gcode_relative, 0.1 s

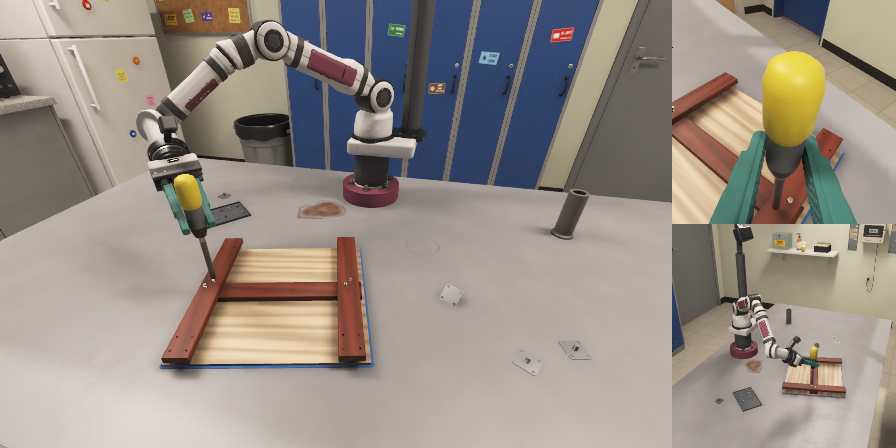R 507 -199 166, 56 67 -49, 77 -64 0, 29. Camera 867 158 434, -81 -26 -52, -29 96 -2

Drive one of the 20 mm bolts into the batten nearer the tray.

G91 G1 X0.0 Y-0.2 Z-1.0 A0.0 B0.0 C0.0 S0.0
